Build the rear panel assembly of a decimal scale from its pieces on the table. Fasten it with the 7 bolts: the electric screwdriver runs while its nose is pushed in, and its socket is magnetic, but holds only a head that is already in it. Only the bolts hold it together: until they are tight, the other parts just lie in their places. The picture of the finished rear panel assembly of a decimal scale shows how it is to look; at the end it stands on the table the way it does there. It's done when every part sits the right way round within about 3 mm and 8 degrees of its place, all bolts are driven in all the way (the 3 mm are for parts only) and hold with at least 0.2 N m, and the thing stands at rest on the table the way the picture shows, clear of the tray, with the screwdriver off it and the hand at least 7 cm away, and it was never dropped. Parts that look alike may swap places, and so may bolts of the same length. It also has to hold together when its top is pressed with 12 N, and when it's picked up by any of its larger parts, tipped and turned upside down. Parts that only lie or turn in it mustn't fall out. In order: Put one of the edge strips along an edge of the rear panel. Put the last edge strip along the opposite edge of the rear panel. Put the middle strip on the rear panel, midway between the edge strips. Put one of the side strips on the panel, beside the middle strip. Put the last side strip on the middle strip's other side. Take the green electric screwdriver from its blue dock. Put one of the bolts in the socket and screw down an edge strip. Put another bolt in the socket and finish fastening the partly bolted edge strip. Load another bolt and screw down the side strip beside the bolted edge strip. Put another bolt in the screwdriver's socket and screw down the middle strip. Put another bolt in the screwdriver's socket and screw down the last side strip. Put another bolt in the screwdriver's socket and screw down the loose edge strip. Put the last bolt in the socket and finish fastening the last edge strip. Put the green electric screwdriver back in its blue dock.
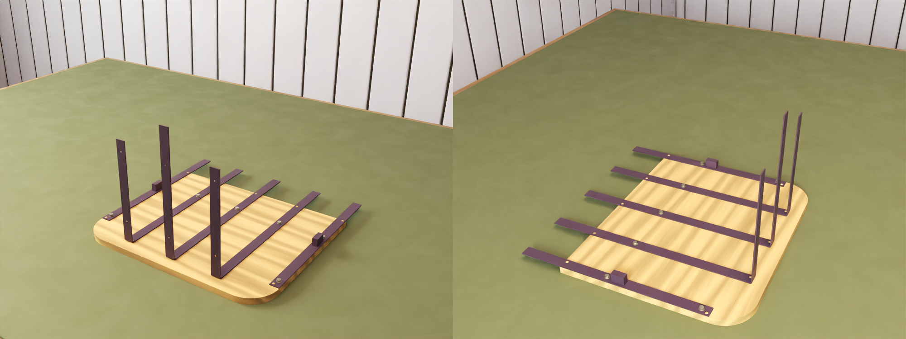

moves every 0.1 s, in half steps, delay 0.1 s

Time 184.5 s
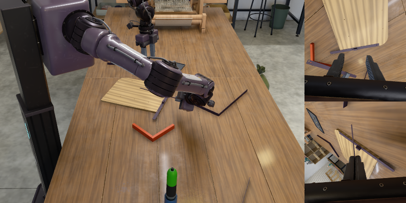C534 R527701552463550578485580442001e507620450 L498671576508599489568502573046e445574635

R444482582552478482500 L489514458499542494500
R450482571546480485500 L490516467498534496497
R459486560538482486500 L493526475498524498500
R466488550532486488500 L498530484498514498500
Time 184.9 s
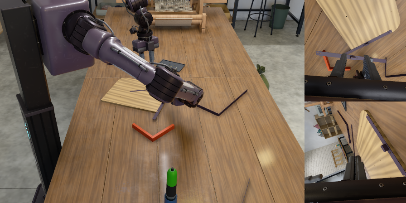C534 R516698567454526585503596472001e509628457 L497676569508599486585501553036e448574632

R471490539525490491500 L499528490
R479492526517492494500 L498520496
R489496511508496497500 L498508500
hold
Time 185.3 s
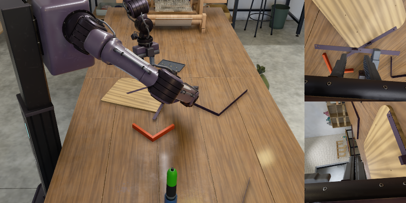C534 R512696573450517585509599485001e509632461 L497680567508599485586501551036e450577631

R496498500 L496500500
hold
hold
hold
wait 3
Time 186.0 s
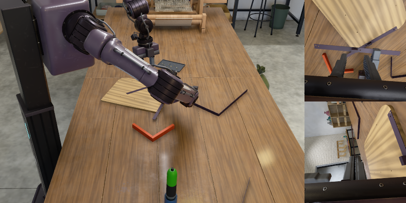C534 R512696573450517585509599486001e509632461 L497680567508599485586501551036e450577631

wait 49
L498504500
L501520494
L501534490
L501538490
L501538490502500498495e518520482
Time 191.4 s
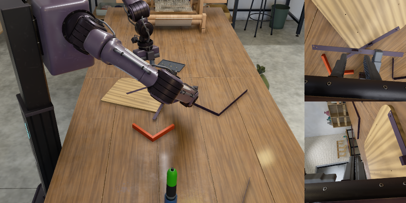C534 R512696573450517585509599486001e509632461 L498686566508599485586501551036e453582629

L501536492
L501530494500500498492
L498524498
R498498502 L498518498
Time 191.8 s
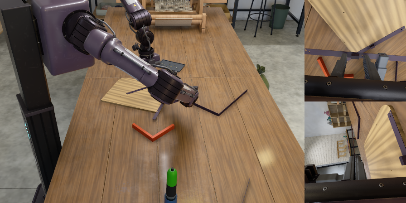C534 R512696573450517585509599486001e509632461 L498694564508599486586500551028e456586626

hold
L498500500
L498498500500500500472
hold
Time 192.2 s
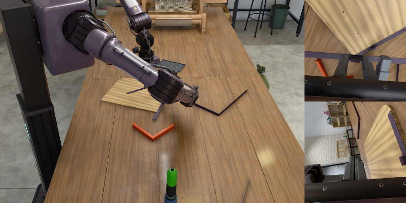C534 R512696573450517585509599486001e509632461 L499695564509599486586500551021e456587626

hold
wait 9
R498498502500500500515
hold
hold
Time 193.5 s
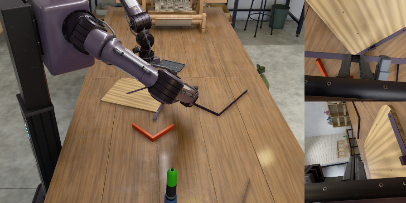C534 R512696573450517585509599486001e509632461 L499695564508599486586500551017e456587626

hold
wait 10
R498498500500500500505
R503496490
R508494479500500500506
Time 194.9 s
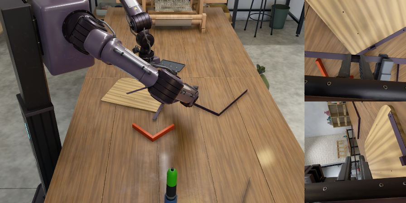C534 R512696573450517585508599486016e509632461 L499695563508599486586500551017e456587626

R516492468
R521492462500500500503
R521492460
R516492464
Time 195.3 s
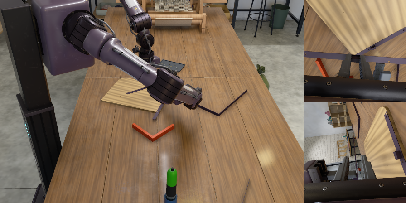C534 R517695566450517585508599486025e508629457 L499695563508599486586500551017e456587626

R511494477
hold
hold
hold
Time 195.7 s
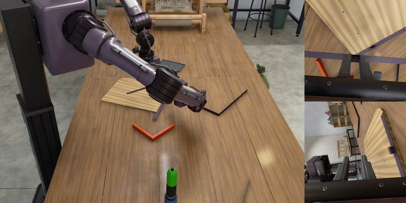C534 R519694562450517585508599486025e508628456 L499695563508599486586500551017e456587626

hold
hold
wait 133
R498494498498500498500 L491498505500506500500
R503488494494500497500 L481500510502520498500
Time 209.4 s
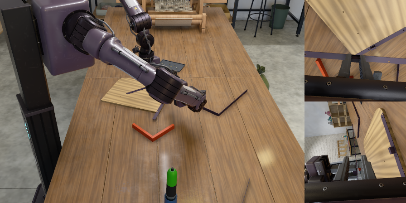C534 R519694562450517585508599486025e508627455 L499695564508599486587500550017e456586626

R509482491493500495500 L470502517504536496500e494482503
R512478487491500493500 L461506522506548497500
R514476485489500493500 L453506525507556495500
R514474484487500492500 L448508528507562495500e487474507
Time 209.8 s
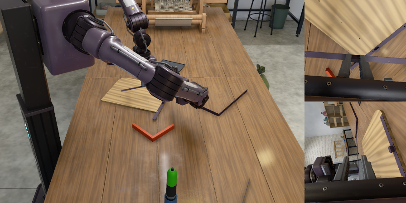C534 R522690559451524584512597479025e508622453 L492697567506599488598497522017e454582628

R516468482485500492500 L448508530507564495500
R518464480485500492500 L446508530509566495500
R518464480485500490500 L446508528509566495500
R519464478483500490500 L448508528509566495500
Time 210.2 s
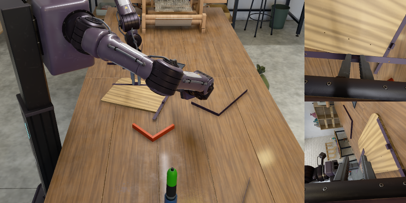C534 R526684555453536581518593469025e507615449 L480699574504599491596493472017e451577628

R521464478483498490500 L448508528507566495500e489492511
R521464478483498490500 L446510528506566497500e487508527
R518466480483500490500 L448510530506566497500e483524540
R516468482485500492500 L448508530506568499500e478534550
